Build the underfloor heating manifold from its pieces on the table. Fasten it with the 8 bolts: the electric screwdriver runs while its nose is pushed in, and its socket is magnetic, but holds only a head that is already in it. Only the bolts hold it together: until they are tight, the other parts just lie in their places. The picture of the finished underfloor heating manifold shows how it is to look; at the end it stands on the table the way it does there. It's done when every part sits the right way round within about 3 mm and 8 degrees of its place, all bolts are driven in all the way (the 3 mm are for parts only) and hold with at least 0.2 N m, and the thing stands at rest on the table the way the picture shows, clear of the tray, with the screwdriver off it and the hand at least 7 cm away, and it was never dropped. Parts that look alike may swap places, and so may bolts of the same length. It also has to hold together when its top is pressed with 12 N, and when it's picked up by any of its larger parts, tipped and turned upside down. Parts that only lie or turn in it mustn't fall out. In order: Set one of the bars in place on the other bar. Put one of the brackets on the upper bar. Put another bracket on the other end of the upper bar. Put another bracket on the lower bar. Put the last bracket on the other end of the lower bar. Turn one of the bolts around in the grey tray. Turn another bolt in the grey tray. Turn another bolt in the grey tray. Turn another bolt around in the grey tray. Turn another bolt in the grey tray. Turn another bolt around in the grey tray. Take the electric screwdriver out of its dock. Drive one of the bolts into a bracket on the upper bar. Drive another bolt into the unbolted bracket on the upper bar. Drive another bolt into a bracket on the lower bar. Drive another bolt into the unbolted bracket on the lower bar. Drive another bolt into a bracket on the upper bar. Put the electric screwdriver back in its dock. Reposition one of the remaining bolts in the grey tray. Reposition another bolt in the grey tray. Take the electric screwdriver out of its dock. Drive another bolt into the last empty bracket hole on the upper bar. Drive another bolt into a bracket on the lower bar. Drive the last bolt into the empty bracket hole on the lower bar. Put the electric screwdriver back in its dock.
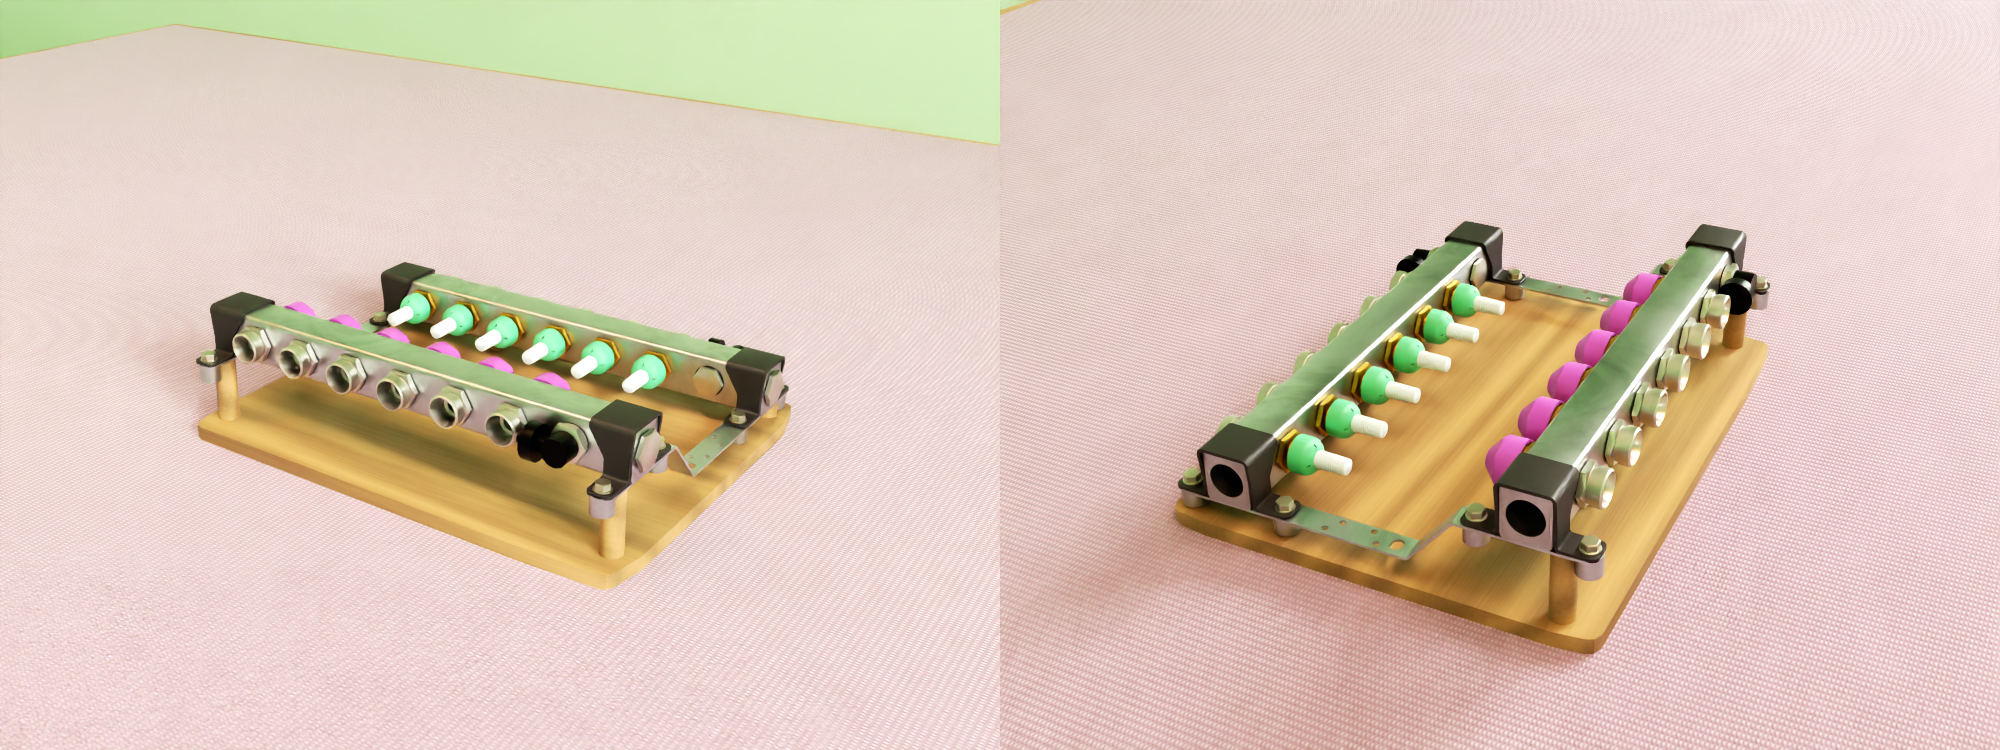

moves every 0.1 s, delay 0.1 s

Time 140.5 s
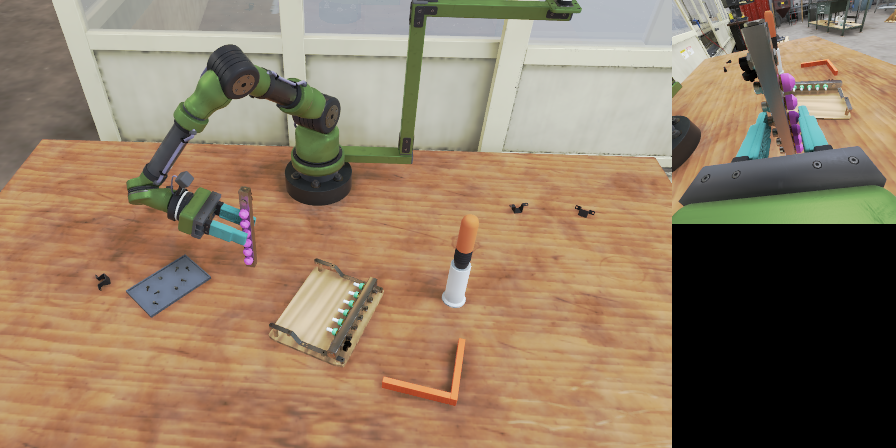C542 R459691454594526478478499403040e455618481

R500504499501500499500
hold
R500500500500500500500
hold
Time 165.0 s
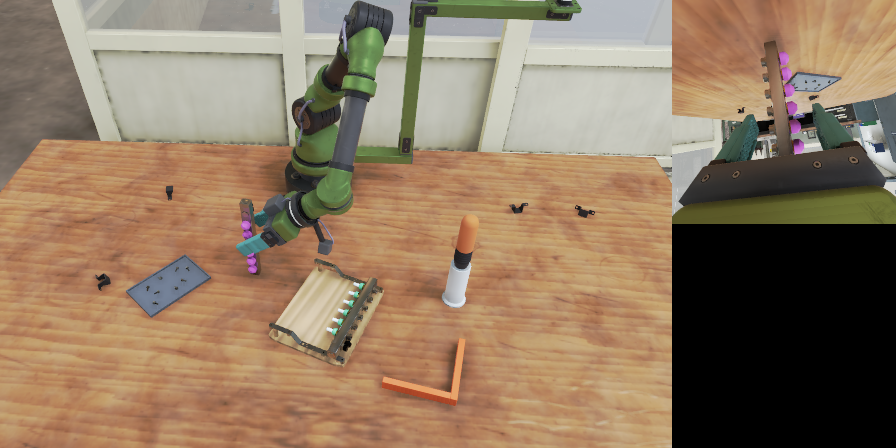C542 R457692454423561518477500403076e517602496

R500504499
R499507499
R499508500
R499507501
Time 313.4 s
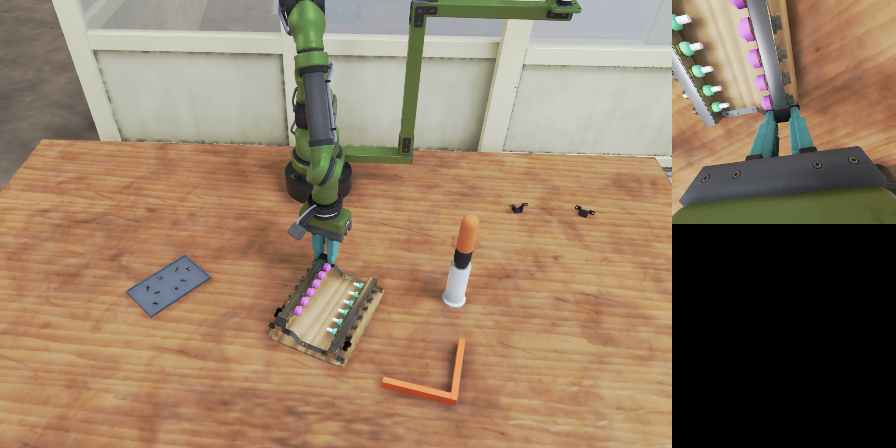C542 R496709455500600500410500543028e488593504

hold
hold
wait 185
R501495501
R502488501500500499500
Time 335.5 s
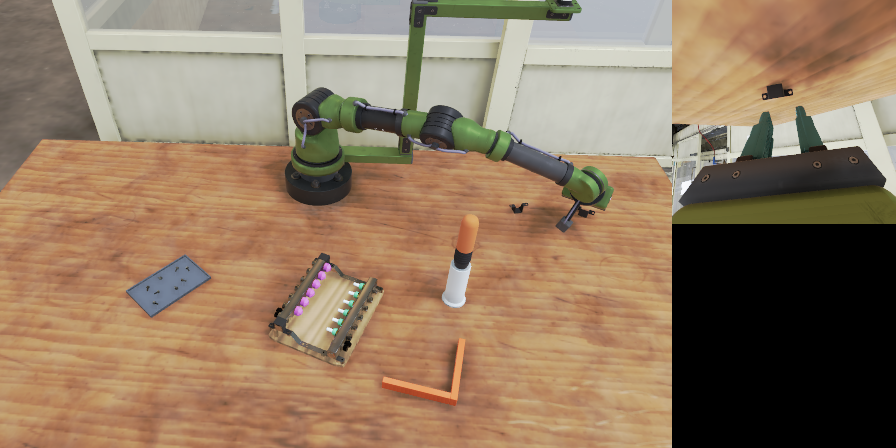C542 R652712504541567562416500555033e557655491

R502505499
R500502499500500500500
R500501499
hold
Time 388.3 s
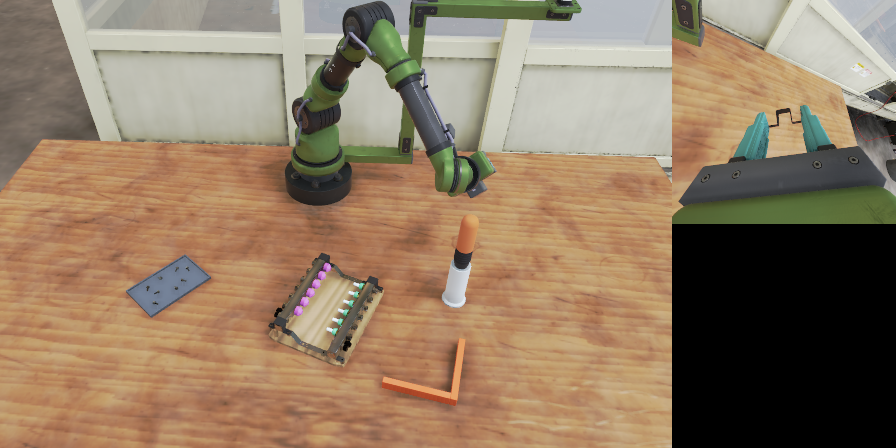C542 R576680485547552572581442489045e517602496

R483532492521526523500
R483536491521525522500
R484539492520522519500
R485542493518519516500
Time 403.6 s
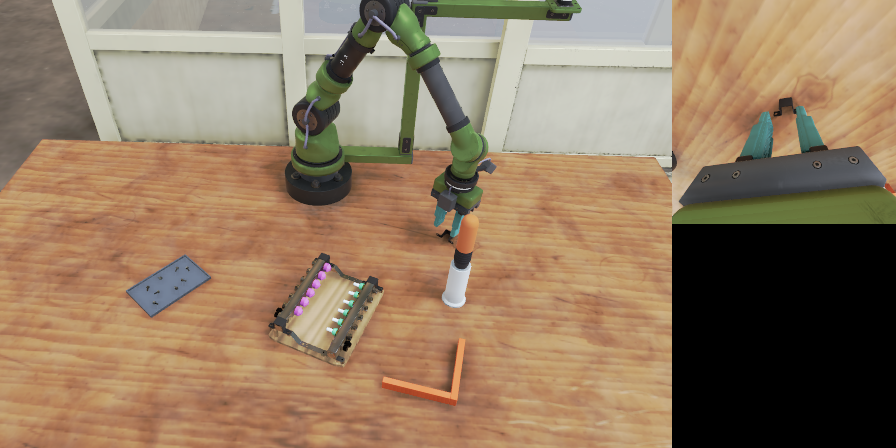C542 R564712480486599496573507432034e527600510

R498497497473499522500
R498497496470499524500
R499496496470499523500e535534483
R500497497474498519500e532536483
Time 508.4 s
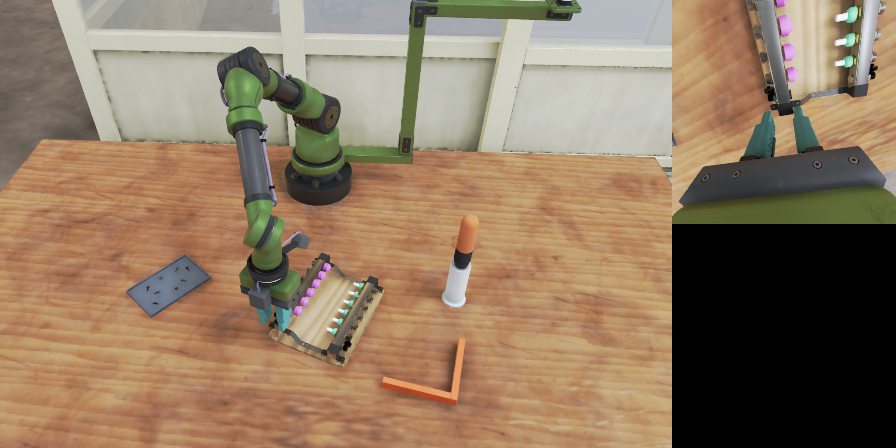C542 R471701411500600500592500461028e461614480

R470483527500483500500
R465490532500479500500
R464495532500477500495
R464499531500477500500
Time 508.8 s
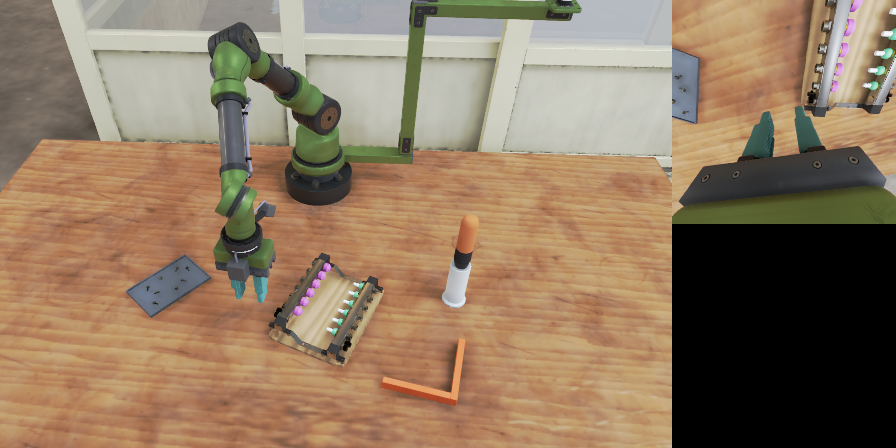C542 R458697422500600500599500488031e454608493

R463502531500478500500
R463506531501478500505e497491521
R462510532501478500500e504490516
R462513533500478500500e504492513
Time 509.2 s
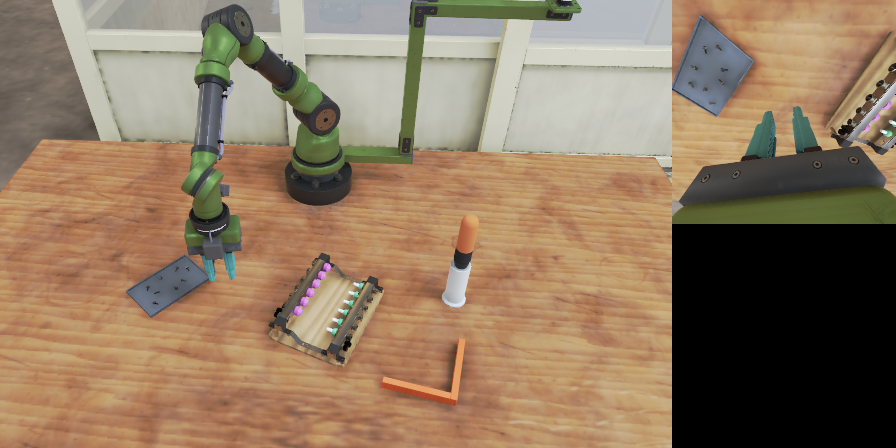C542 R440700437500600500597500524026e452604503

R462515534500478500500e501495511
R465517530500479500500e499498507
R469519525500481500500e496501502
R476519520500485501500
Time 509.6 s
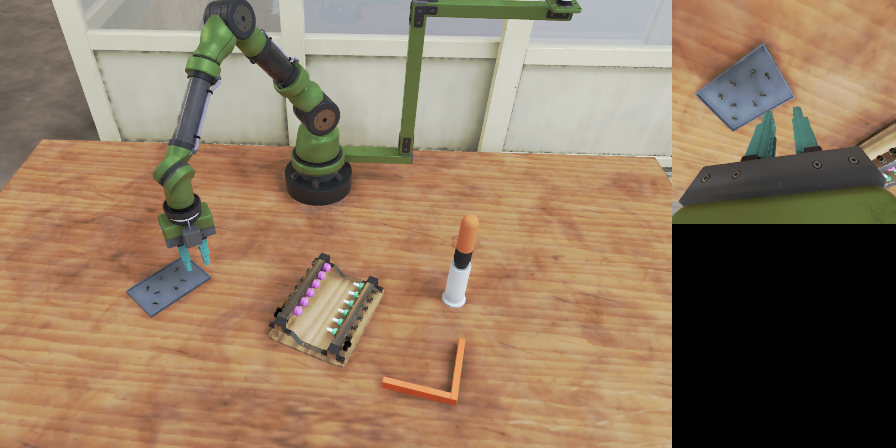C542 R427707448501600499587500549026e452603506

R484518515501490501500e495504497
R491516509501494500500e498504493
R496512504
R498507502
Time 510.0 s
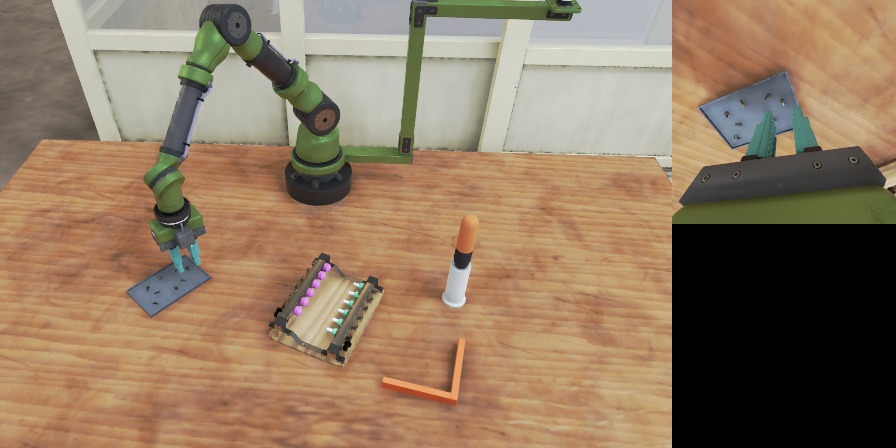C542 R422714453500600500582500558026e450605504

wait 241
R500500500500500500486
hold
hold
hold
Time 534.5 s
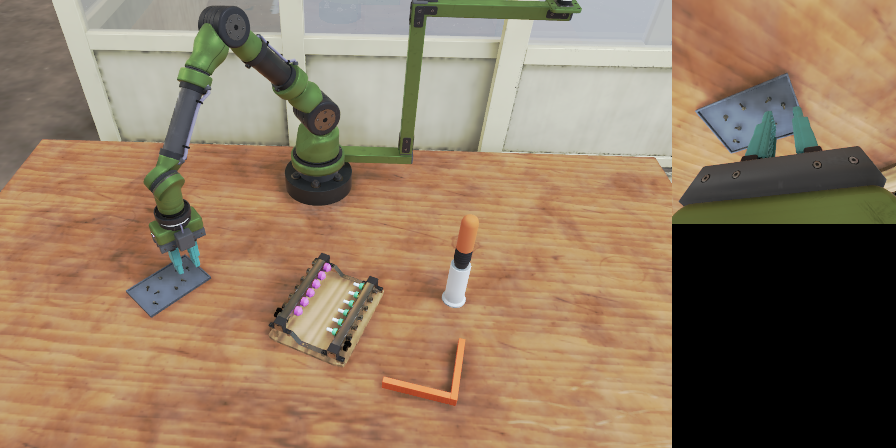C542 R422714453500600500582500558026e450605504

hold
hold
R500501500
R500503500e503500496
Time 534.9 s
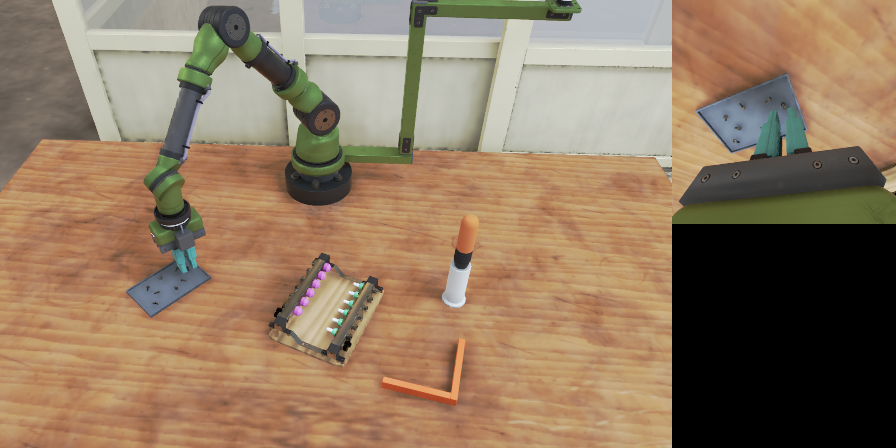C542 R422714453500600500582500557012e450605504

R500507501500499500500
R501509501500498500500e502502493
R501509501
R500507500
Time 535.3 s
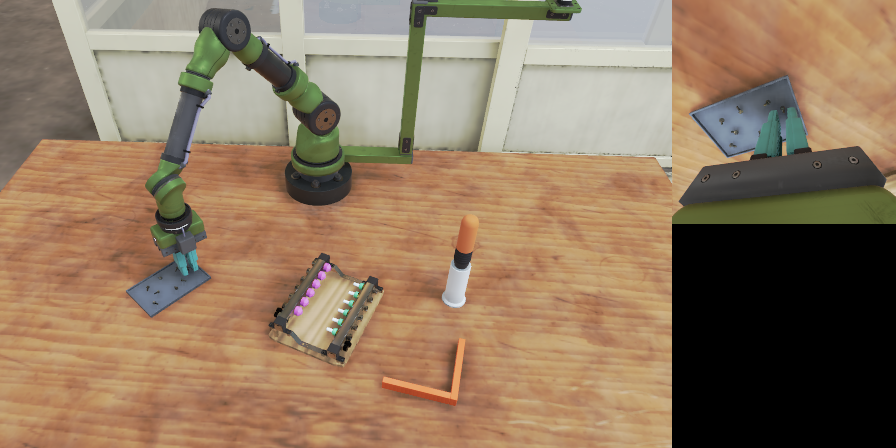C542 R423718453500600500581500559012e450606502

R500505500
R500503500
R500502500
hold
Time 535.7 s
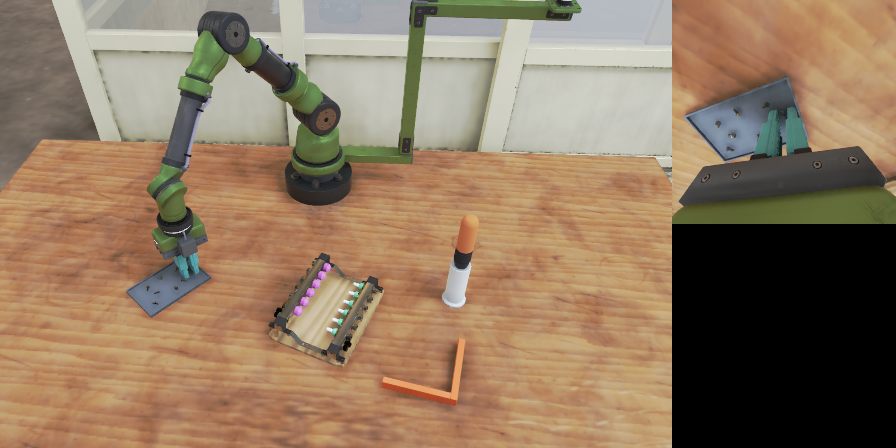C542 R422719453500600500581500559012e450607501

R500501500
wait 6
R500501501500500500488
hold
hold
hold
hold
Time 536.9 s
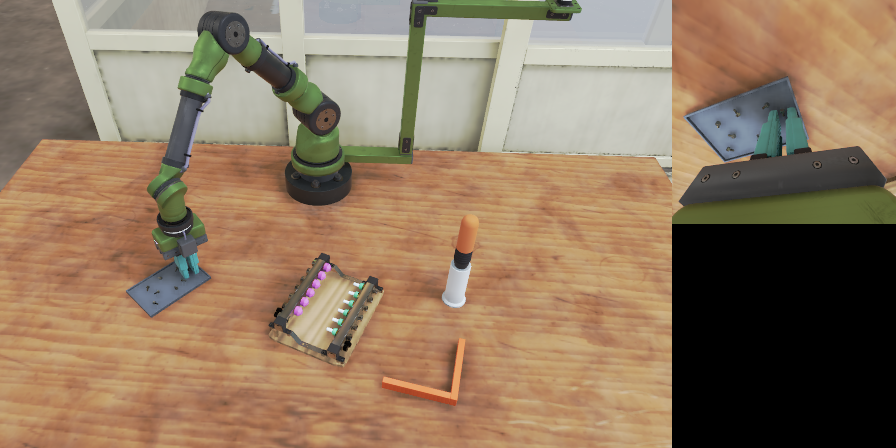C542 R422719453500600500581500559006e450607501

R500501500
hold
hold
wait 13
R500498500
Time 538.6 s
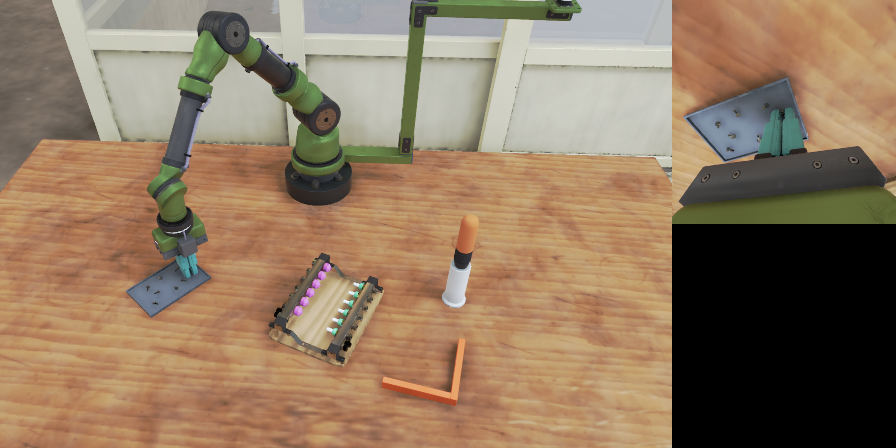C542 R422719454500600500581500559006e450607501

R500493499
R499488498500508500500
R498485498500520500500
R497486498500532500500
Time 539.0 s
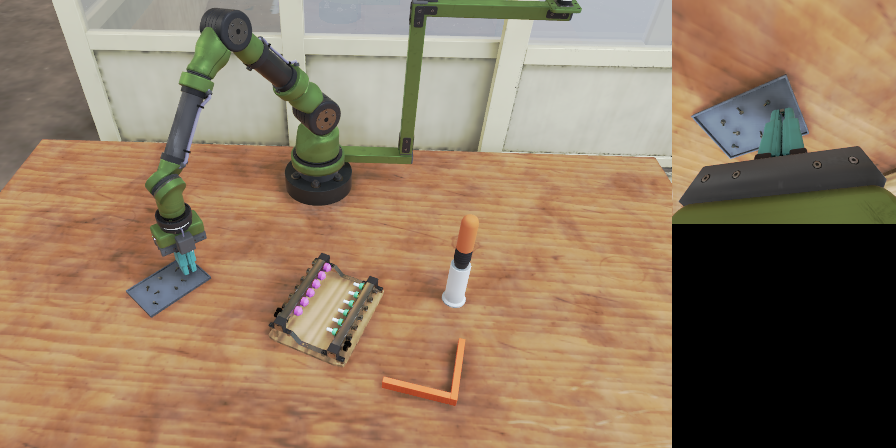C542 R422715453500600500588500547006e452605502

R496490497500539500500
R495493497500543500500
R495495497500544501500
R495497497500544500500
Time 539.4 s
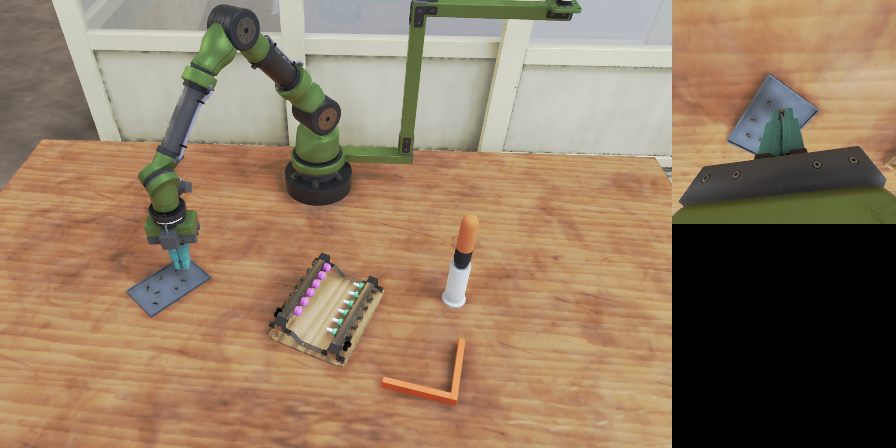C542 R420711452500600500599500488006e456604499

R494498497500543500500
R494499497500543500500
R495499497500544500500
R495500496500544500500
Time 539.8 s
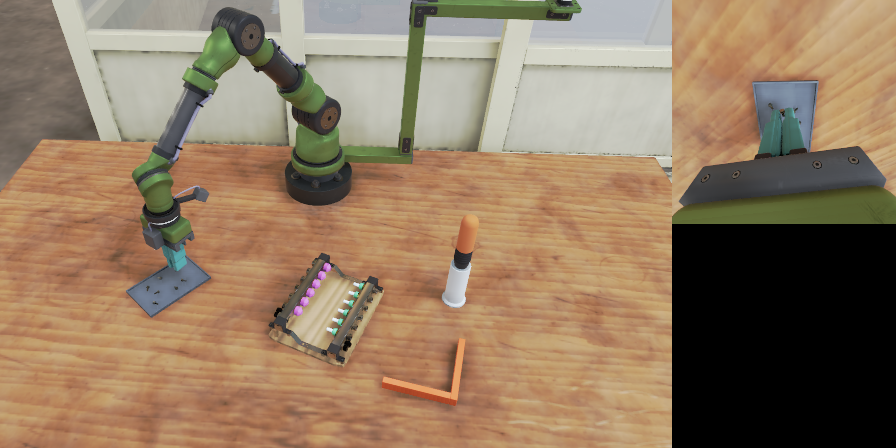C542 R418711451500600500572500430006e458604496

R494501496500544501500
R495503497500544501500
R495505497500544500500
R495506497500543500500
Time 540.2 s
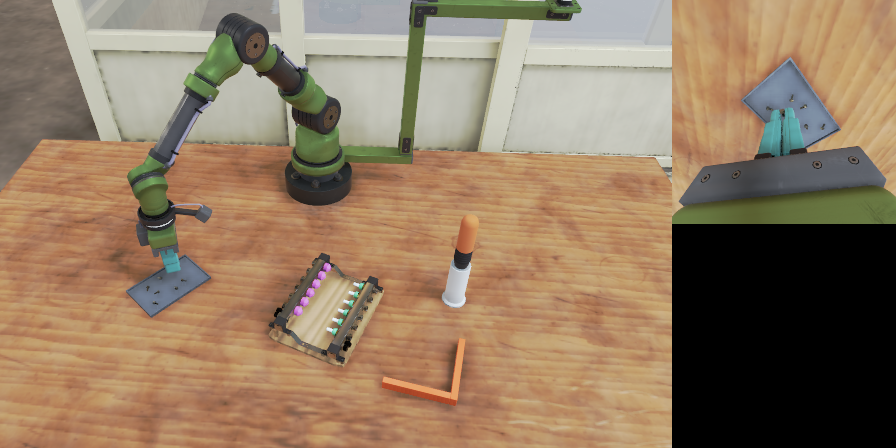C542 R415712449500600500506500400006e460606491

R496507497500541500500
R497510497499534500500
R497514498499525500500
R498513499500515500500e496507494
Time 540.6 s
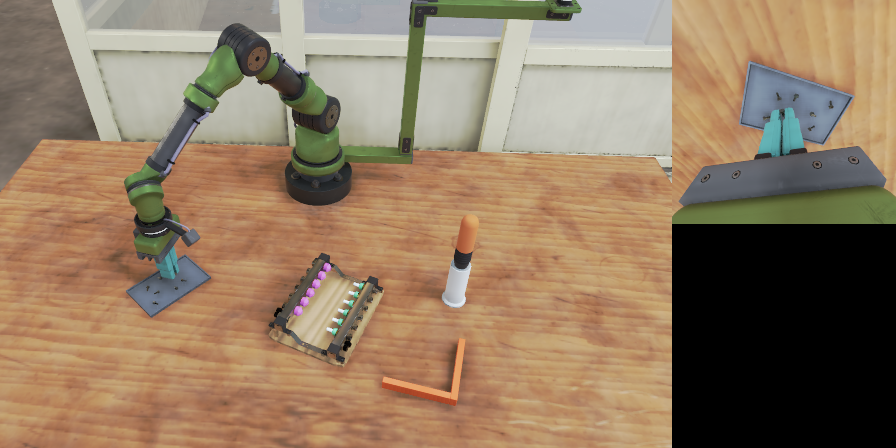C542 R414716448500600500464500407006e461610486

R500509500
R499506500500501501500
R500504499
R500502499500500500500
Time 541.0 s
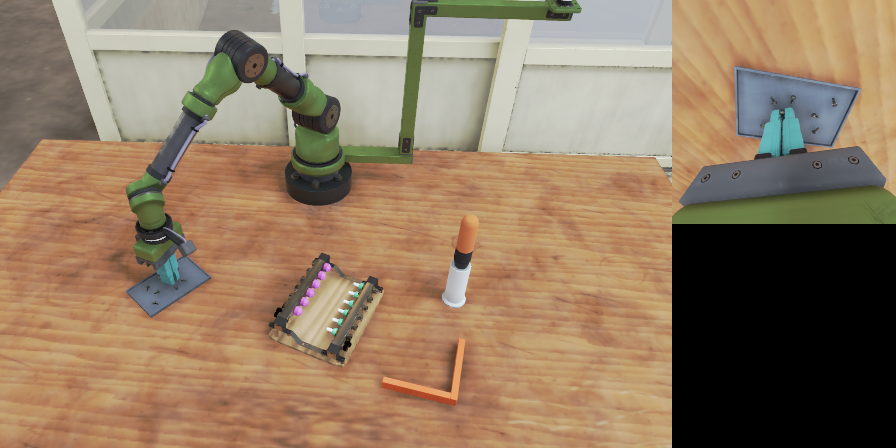C542 R413719448500600500459500409006e460611485

R501502500500500500514
R501502500500500500506
hold
hold
hold
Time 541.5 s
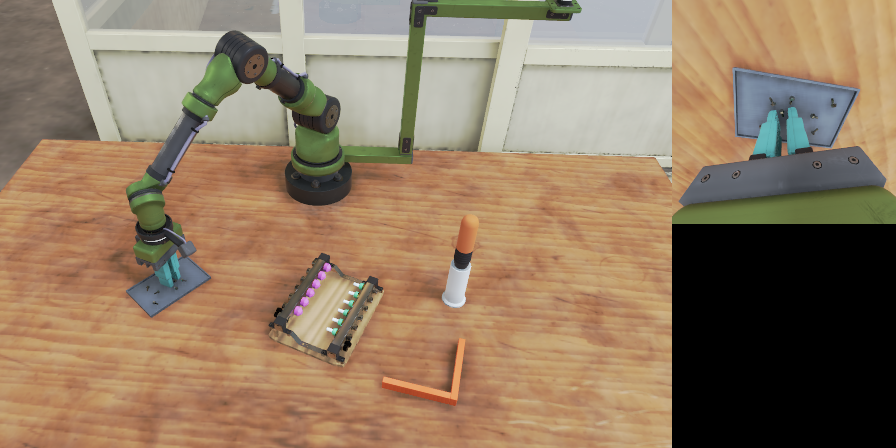C542 R414719448500600500459500409012e460611485

hold
hold
hold
hold
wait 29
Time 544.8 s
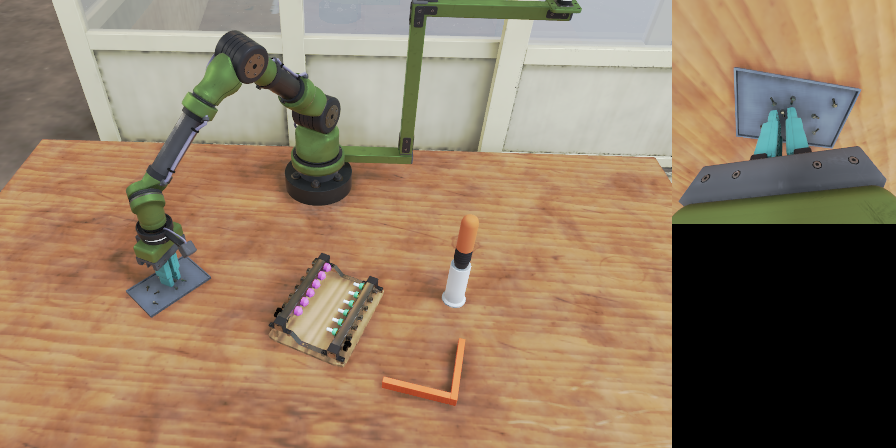C542 R414719448500600500459500409012e460611485

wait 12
R500499500
R500493500
R498486499500494500514
R496482499500482500500
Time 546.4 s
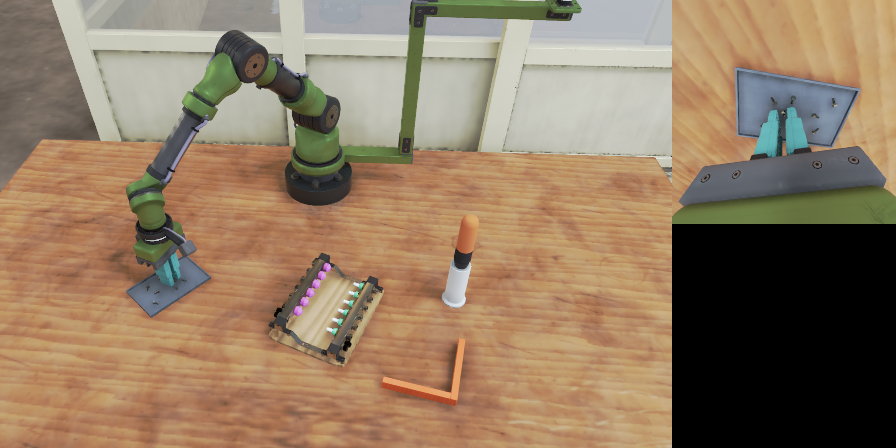C542 R414717448500600500460500408012e460610486

R494483498500470500500
R492487497500462500500
R493491496500457500500
R493494495500455500500
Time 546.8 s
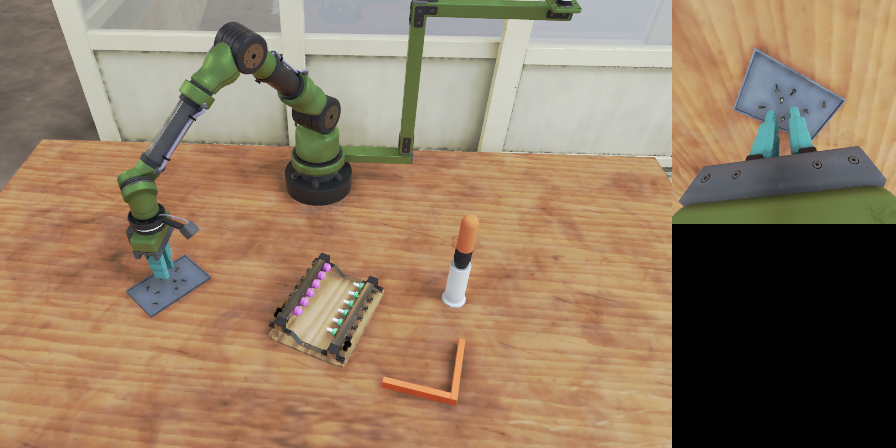C542 R411711447500600500506500400026e458608490

R492496495500455500500
R492498496500455500500
R492499497500455500500
R492500496500455500500
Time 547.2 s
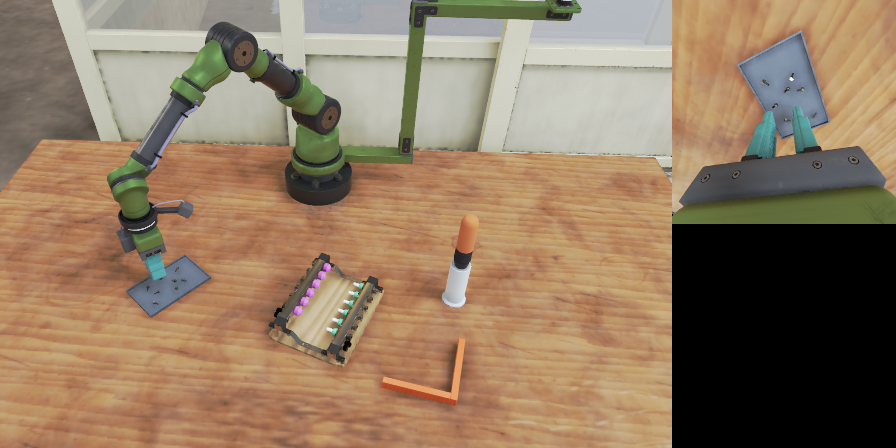C542 R407709445500600500573500431026e453610492

R492501495501456500500
R491503495501458500500
R492505496500463500500
R494509496500469500500
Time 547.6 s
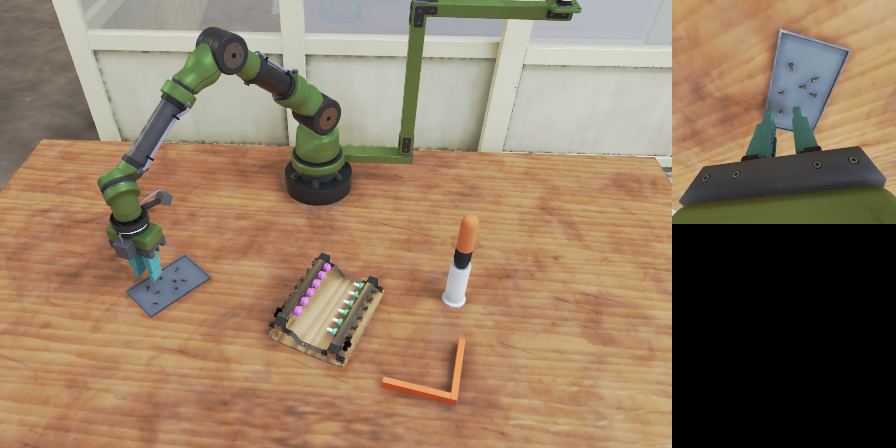C542 R404711443500600500599500485026e447613493

R496510497500478500500
R498510498500488500500
R499506500
R500503500500499500500
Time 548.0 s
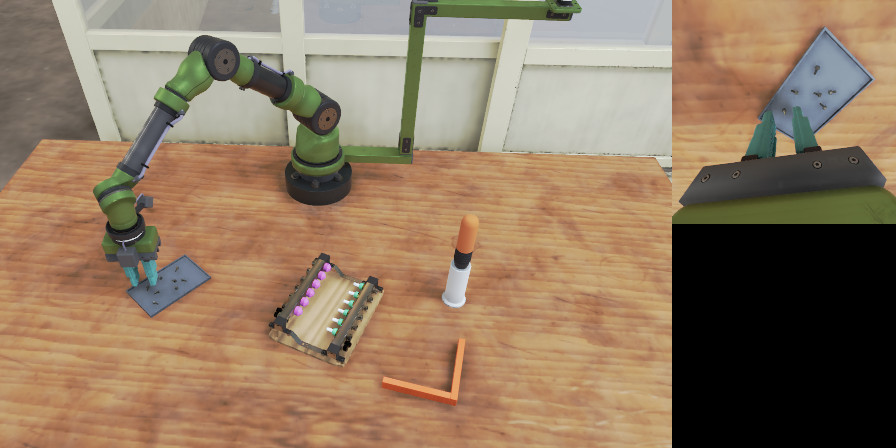C542 R403714442500600500600500507026e445616492

hold
hold
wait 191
R500500500500500500486
hold
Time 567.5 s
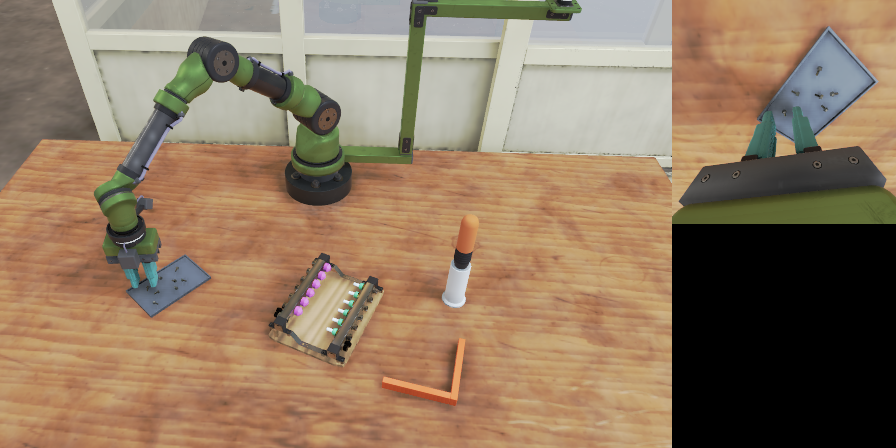C542 R403715442500600500600500507026e445616492

hold
hold
hold
R500503500
R500506500
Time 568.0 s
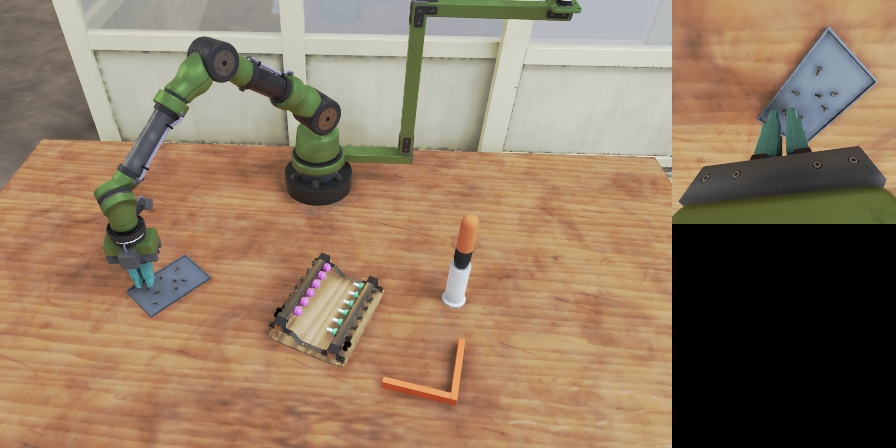C542 R403715442500600500600500507012e445616492

R500508500
R500509500500499500500
R500508500
R501505500
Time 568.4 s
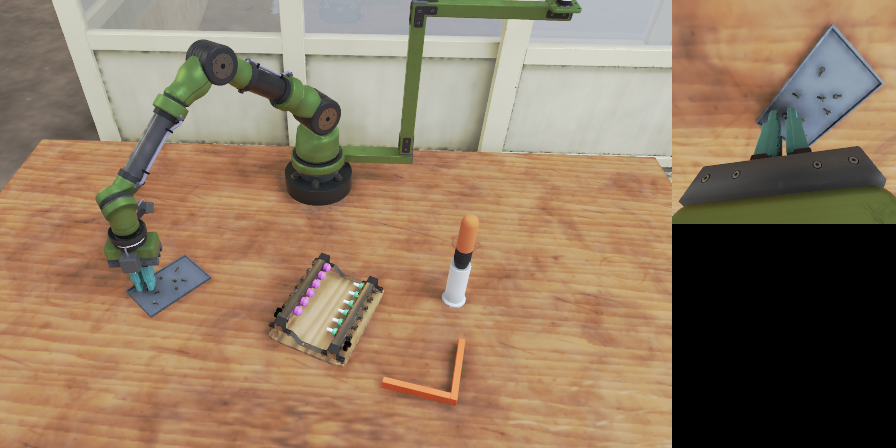C542 R403718442500600500600500508012e444618491

R500503500
R500502501
R500501501
R500501501
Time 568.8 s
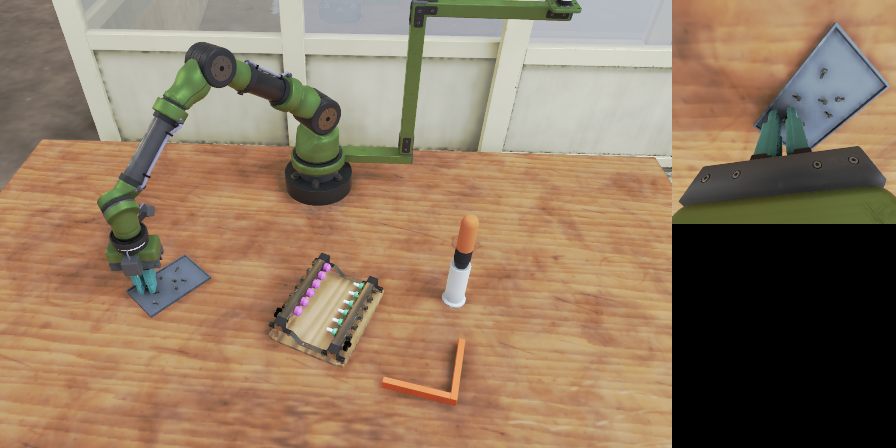C542 R403719442500600500600500508012e444618491

hold
hold
hold
R500501500500500500500
hold
hold
hold
R500501500500500500488
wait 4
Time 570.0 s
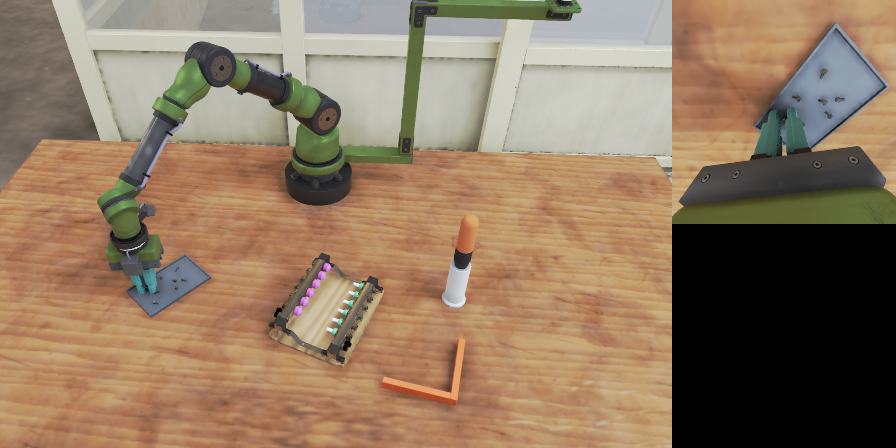C542 R403719442500600500600500508006e443618492

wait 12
R501498500
R501492499
R500487499500509500500
R500487499500522500500e505494502
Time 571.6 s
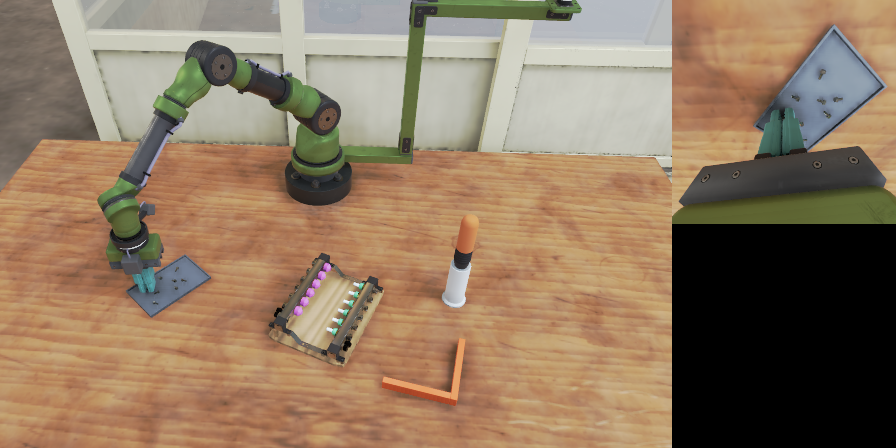C542 R403717442500600500600500507006e445616492

R500489500500534500500
R500492500500541500500
R501495500500544500500
R501497500500545500500
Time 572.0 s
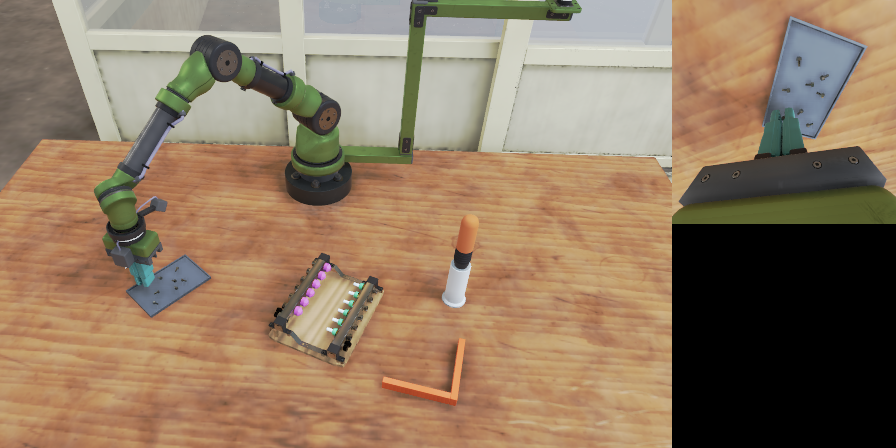C542 R403713442500600500586500449006e448614491

R501498500500546500500
R500499500500546500500
R500500500500545500500
R499502500500545500500
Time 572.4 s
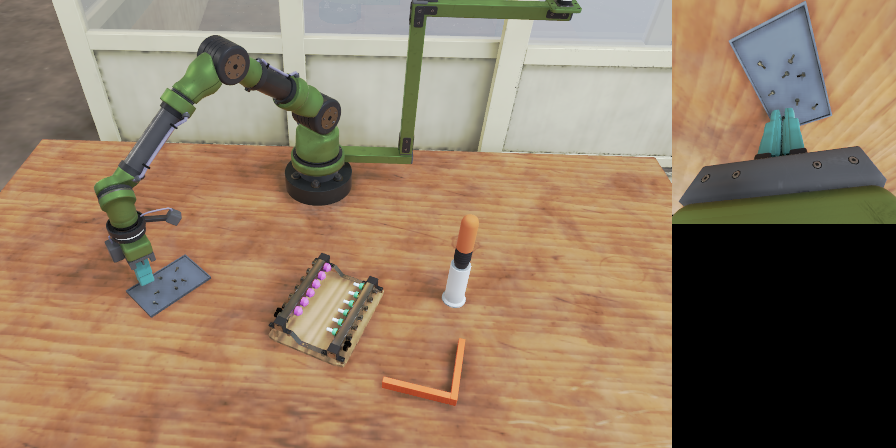C542 R403712442500600500542500409006e452614487

R500504501500544501500
R500505501500543501500
R501508500500537500500
R501512500500528500500
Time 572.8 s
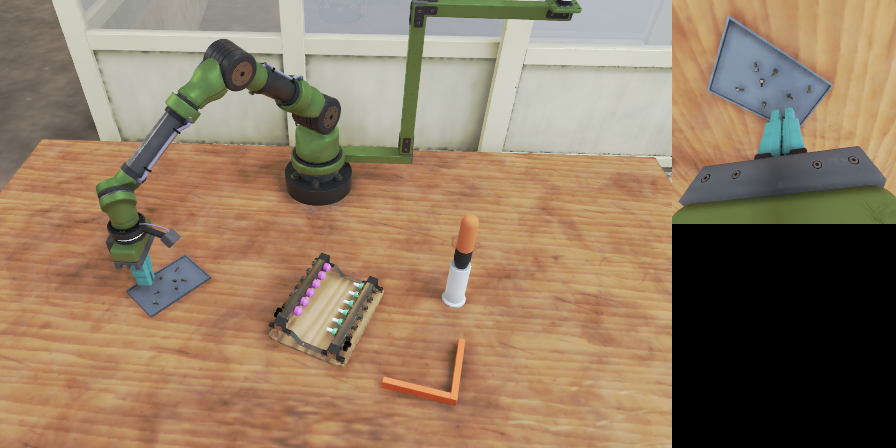C542 R403714442500600500479500402006e455616483

R501513501500517500500
R501510501500507500500
R500506501
R500503500500500500500
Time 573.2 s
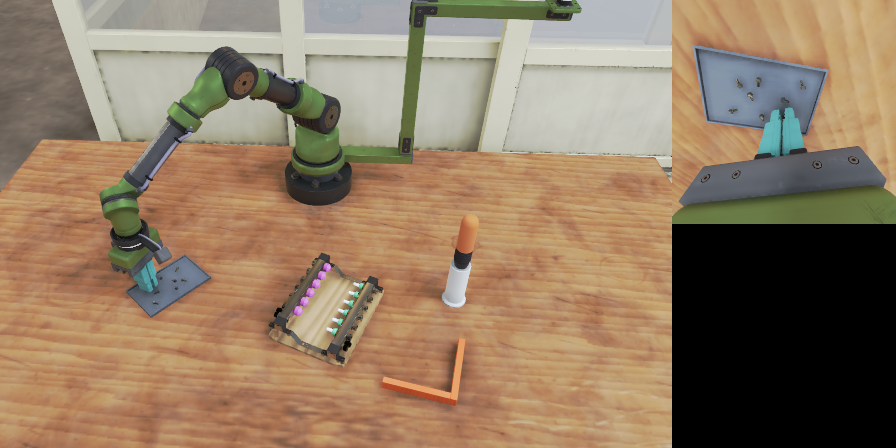C542 R404719442500600500459500409006e455617481

hold
R500501499500500500515
R500501499500500500506
hold
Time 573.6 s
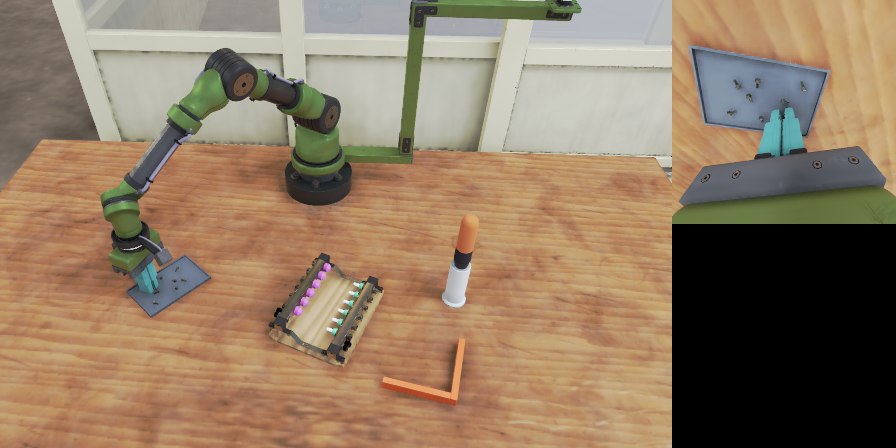C542 R403719442500600500459500409006e455618481

hold
hold
hold
hold
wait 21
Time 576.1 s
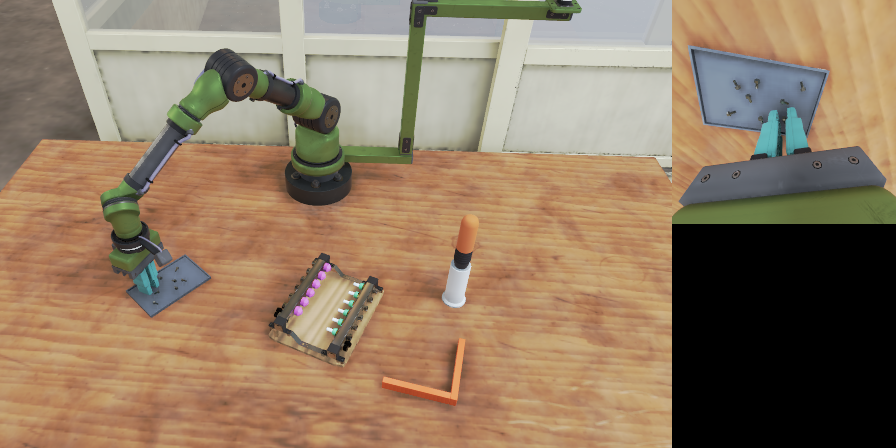C542 R403719442500600500459500409012e455618481

hold
hold
hold
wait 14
R500497501
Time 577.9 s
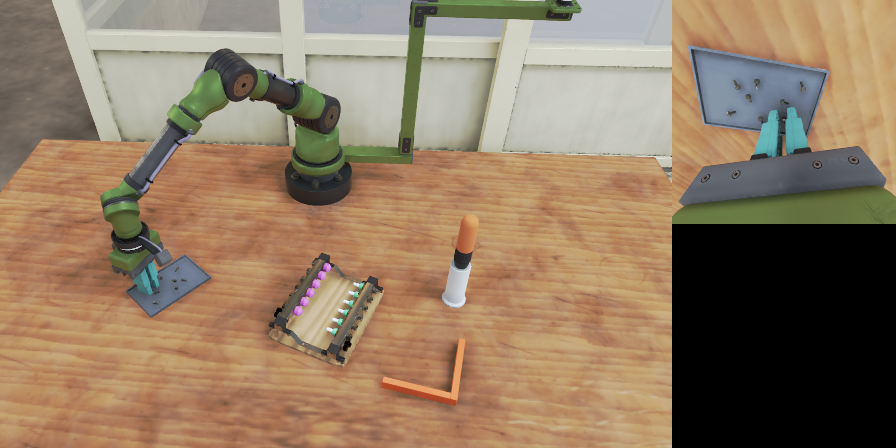C542 R403719442500600500459500409012e455618481

R500492501500499500514
R501485500500492500500
R504481499500483500500
R507483497500473500500
